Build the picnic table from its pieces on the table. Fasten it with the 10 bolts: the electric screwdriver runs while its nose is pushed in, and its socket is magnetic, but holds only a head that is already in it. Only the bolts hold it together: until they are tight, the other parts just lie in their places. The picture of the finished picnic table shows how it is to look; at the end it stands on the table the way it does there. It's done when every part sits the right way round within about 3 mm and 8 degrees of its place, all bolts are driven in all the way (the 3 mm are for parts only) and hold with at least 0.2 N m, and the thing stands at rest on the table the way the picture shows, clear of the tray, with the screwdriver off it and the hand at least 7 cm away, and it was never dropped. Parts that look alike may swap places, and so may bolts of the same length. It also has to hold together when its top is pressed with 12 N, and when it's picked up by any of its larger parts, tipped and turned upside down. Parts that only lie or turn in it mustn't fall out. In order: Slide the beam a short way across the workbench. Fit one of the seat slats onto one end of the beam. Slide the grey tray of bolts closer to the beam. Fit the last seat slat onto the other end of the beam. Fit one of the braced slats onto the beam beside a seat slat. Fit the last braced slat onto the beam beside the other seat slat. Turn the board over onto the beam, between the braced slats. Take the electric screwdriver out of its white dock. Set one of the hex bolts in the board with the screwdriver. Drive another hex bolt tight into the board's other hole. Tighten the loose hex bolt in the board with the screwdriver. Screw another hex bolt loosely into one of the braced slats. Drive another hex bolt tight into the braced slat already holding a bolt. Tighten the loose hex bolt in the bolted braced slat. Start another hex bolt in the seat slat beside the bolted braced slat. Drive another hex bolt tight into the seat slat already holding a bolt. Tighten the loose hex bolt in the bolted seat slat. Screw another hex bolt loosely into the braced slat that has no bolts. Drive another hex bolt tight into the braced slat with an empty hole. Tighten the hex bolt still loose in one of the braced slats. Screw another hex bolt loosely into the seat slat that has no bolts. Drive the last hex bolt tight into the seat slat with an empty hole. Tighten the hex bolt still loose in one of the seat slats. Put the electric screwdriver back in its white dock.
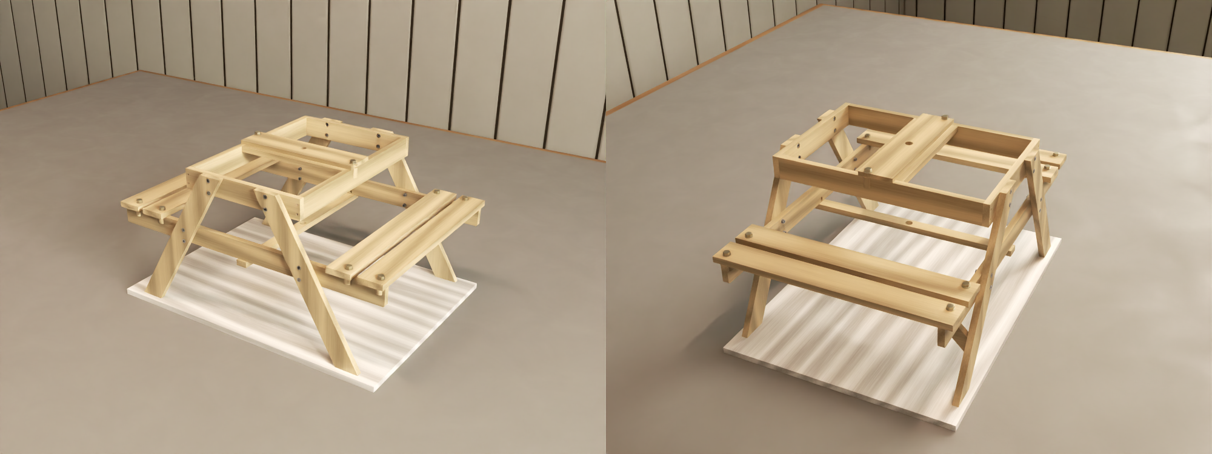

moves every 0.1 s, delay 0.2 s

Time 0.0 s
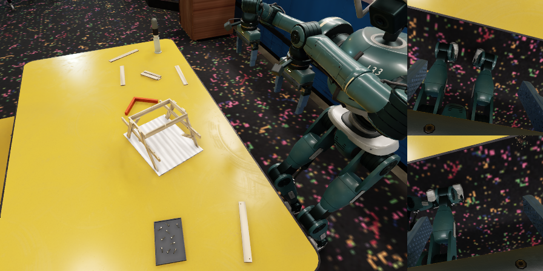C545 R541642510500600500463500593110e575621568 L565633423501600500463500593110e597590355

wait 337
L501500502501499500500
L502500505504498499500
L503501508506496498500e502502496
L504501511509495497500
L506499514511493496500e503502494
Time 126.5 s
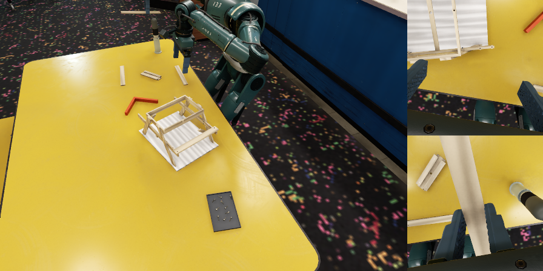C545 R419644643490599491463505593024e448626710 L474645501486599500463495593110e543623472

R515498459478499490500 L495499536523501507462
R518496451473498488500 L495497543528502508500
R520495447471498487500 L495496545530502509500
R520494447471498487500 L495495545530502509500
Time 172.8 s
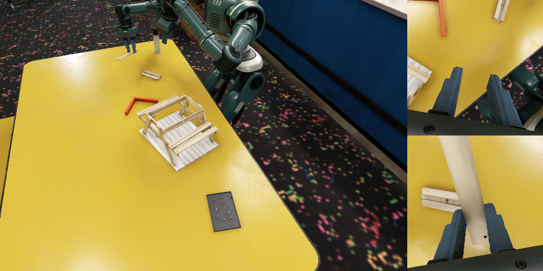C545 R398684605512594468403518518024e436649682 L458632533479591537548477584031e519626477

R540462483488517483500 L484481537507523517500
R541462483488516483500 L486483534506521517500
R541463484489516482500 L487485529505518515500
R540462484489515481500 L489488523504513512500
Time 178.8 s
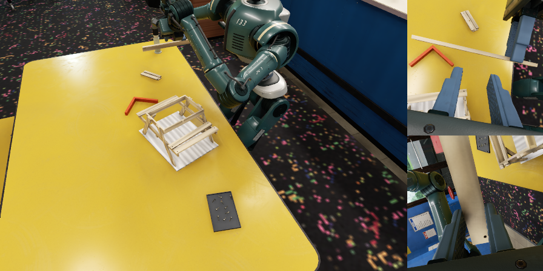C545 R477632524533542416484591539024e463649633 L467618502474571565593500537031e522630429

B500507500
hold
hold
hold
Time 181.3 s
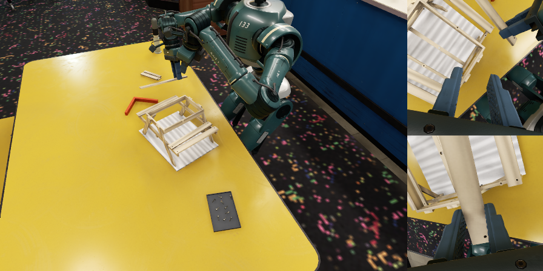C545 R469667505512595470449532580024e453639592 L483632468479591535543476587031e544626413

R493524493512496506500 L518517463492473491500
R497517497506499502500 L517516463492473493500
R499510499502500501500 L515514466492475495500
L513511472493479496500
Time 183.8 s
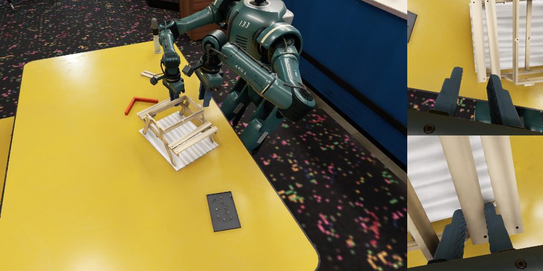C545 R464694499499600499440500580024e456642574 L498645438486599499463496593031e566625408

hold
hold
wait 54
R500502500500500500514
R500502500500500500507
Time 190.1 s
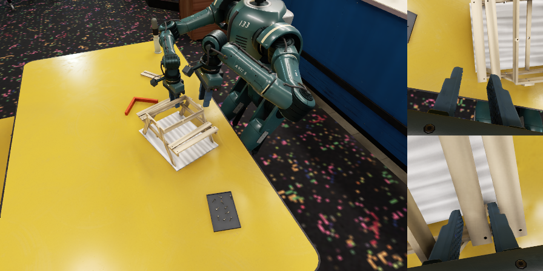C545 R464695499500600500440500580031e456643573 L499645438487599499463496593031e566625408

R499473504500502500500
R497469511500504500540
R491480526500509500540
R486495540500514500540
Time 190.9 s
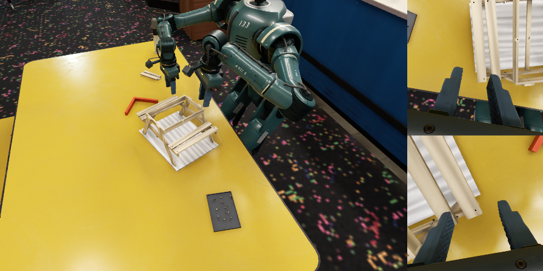C545 R459684515499600499457500590058e453639589 L498645438487599499463496593031e566625408

R482509548501517499500
R484508547500517500500
R484508546500517500500
R483508547501516500500
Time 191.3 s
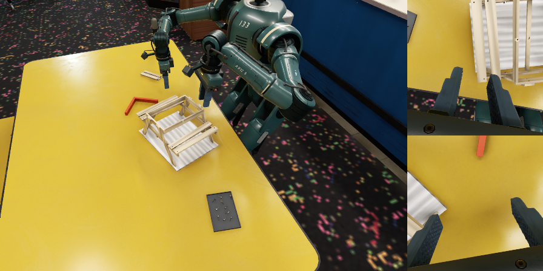C545 R450688538500600499484501599083e457640615 L498645438486599499463496593031e566625408

R483508547501516500500
R483508547500517500500e519493537
R483508548500517500500
R483508548500517500500
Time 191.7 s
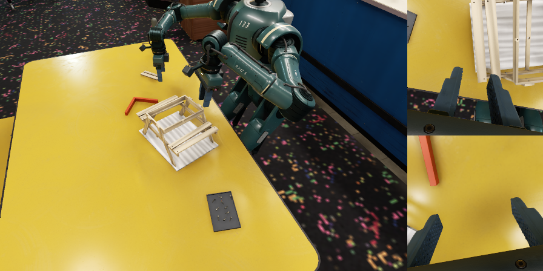C545 R443691556500600500506500600083e462640628 L498645438486599499463496593031e566625408

R484509547500517499500
R485510545501516500500
R487508539501513500500
R489505531500511500500
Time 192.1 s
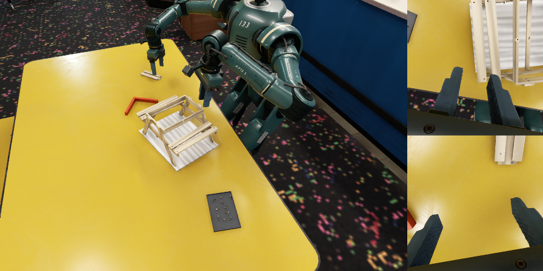C545 R435695579500600499535500594083e473636645 L499645438486599499463496593031e566625408

R492503523500508500500
R495502515500506500500
R497501507
hold
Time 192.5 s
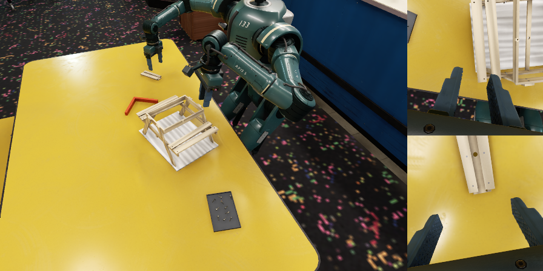C545 R431697590500600500547500588083e477635649 L499645438487599499463496593031e566625408

R500500500
hold
hold
hold
hold
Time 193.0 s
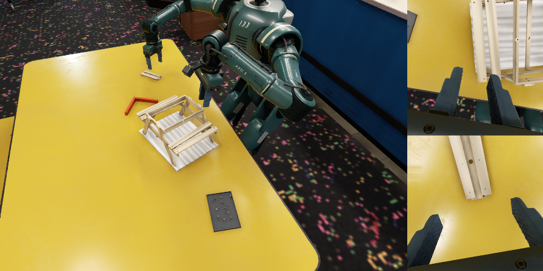C545 R431697592500600500550500587083e478634650 L499645438487599499463496593031e566625408

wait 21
R496503503500500500478
R488510508
R478519514
R470526519
R469529521
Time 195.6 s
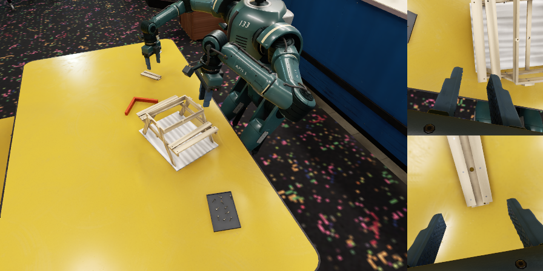C545 R427700595500600500550500587070e477635649 L499645438486599499463496593031e566625408

R473530519e491508489
R481527513
R490521505
R498517501
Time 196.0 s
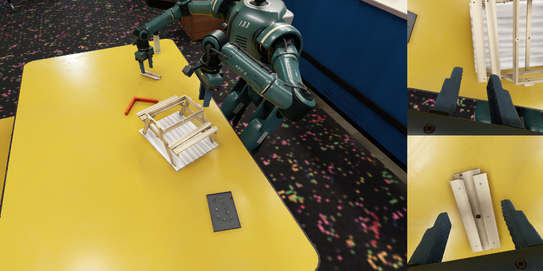C545 R415713603501600500550500587061e474639645 L499645438487599499463496593031e566625408

R500512500
R500507500
R500503500
hold
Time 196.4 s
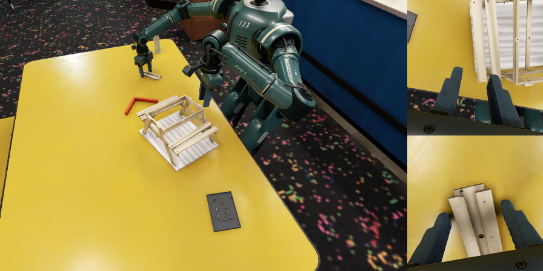C545 R413720603500600500550500587061e473642642 L499645438487599499463496593031e566625408

hold
R500501500500500500460
R500501500500500500460
R500501500500500500460
R500501499500500500460
R500501499500500500460
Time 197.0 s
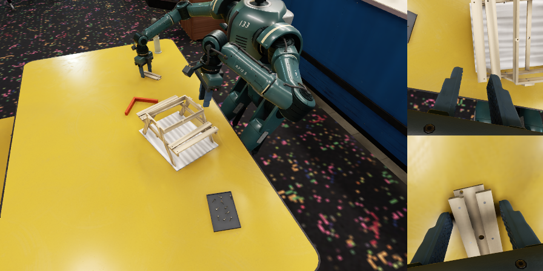C545 R413720603500600500550500587053e472642642 L499645438486599499463496593031e566625408

R500501500500500500490
R500501500500500500490
R500501500500500500490
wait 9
R500500500 L500500500501500500540
R500491499 L499500508506500501540
R501478498 L498499519512501503540
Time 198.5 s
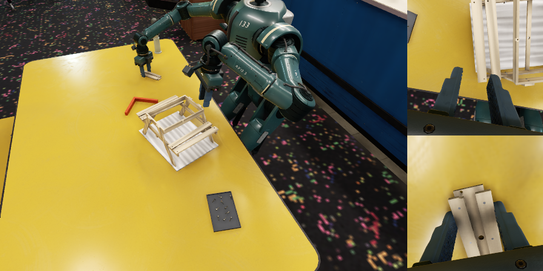C545 R413720603500600500550500587044e472642642 L499645438486599499463496593031e566625408

R505467492497498499500 L498497531520502505539
R510463484492495497500 L499495541526502507500
R516464473487492496500 L498493546529502509500
R522467465484491495500 L498491547530502509500
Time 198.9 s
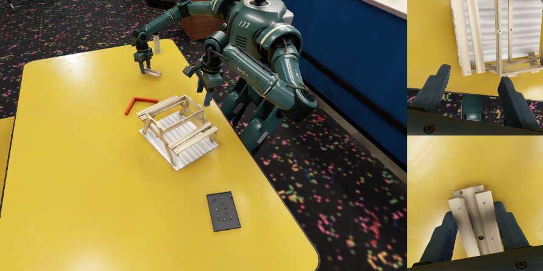C545 R414712602501600498549501587044e473639644 L498645445482597516465479591063e568626408

R525469459481490495500 L498491547531502509500
R525470457480489495500 L498491547531502509500
R525470457480489496500e502495504 L499491547531502509500
R526469458479489497500 L500492546531502509500e517501502
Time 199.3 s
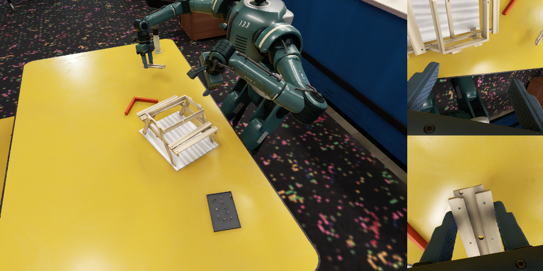C545 R423697588508597476538519591044e476636648 L497641465471578556474438574084e577628409

R525468457479490498500 L500491544531502510500
R525468457479490498500 L500490542530502510500
R525469456479491499500 L499492537527501508500
R525467456478492500500 L498493531523501507500
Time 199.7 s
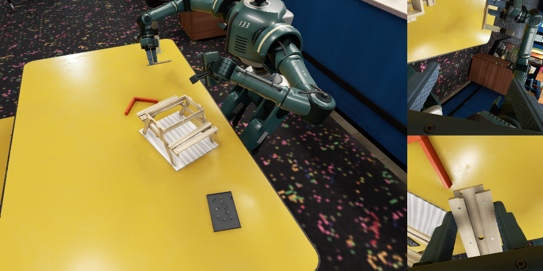C545 R434684570518585451524544586044e477634649 L496638485465541584487409539084e583629410

R526466456478492500500 L499494524517501506500
R525466457478492501500 L500496516511501504500
R525466458478493501500 L501498508506500502500
R525465460477494502500 L501499503
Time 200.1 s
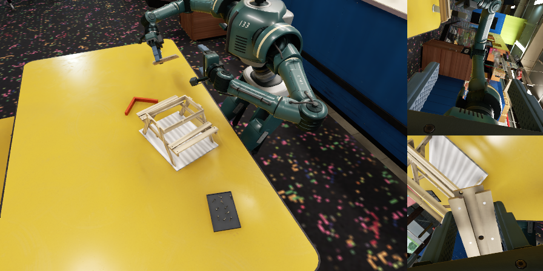C545 R445670551527566430514569570044e476636648 L496635499465507593498400506084e580638410

R525465461477495502500
R525465460478496502500
R524465460478497503500
R523465460478497503500
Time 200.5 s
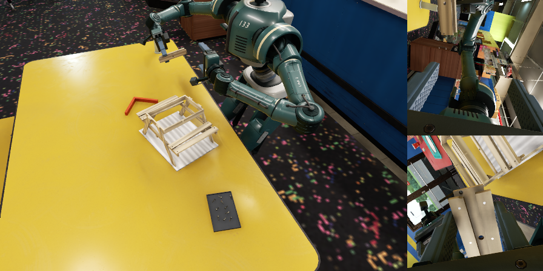C545 R457653531534537413506591541044e473643643 L496634501464501593500400501084e579640411

R520469465480498503500
R518474471483499503500e492516480
R514481478487500502500
R510486485491500501500
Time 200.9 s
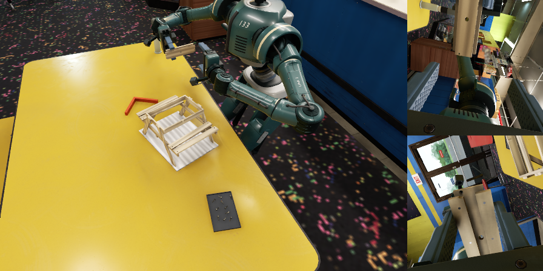C545 R466641516536513408501599515044e470649636 L496634501464501593500400501084e579640411

R505493492495500500500
R502498497498500500500
hold
hold
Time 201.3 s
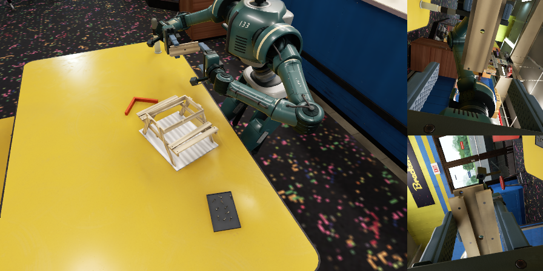C545 R471635509536500407500600500044e468654630 L496634501464501593500400501084e579640411

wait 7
L497500501500500500478
L487500506e482518503
L476500511e468529507
L467499515501501499500
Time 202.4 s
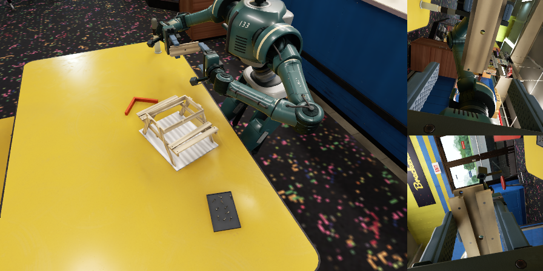C545 R471635509536500407499600500044e468654630 L495634501464501593500400501082e578641411

L466499518
L476500520500500500500
L488500519
L495500514
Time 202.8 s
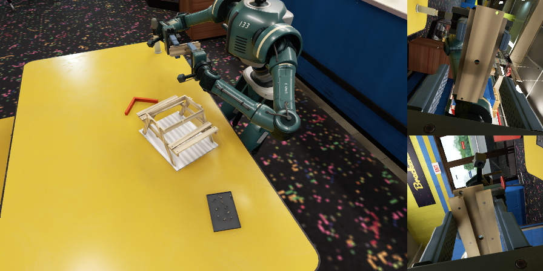C545 R471635509536500407499600500044e468654630 L483634507466500594499400500062e562651414

L497500508
L499500504
hold
hold
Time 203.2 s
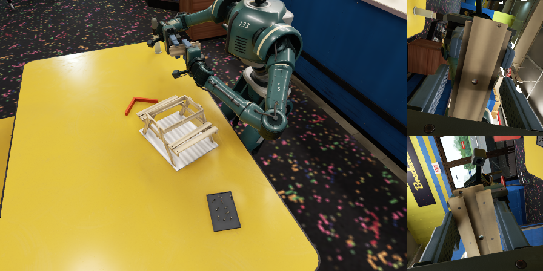C545 R471635509536500407499600500044e468654630 L479634514465501594499400500062e554652416

L500500499500500500460
L500500500500500500460
L500500500500500500460
L500500500500500500460
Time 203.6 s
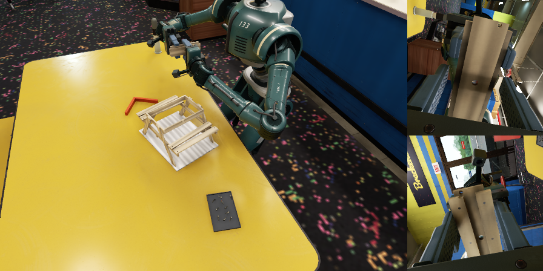C545 R471635509536500407499600500044e468654630 L479634514465501594499400500061e554652416

L500500500500500500460
L500500500500500500490
L500500500500500500490
L500500500500500500490
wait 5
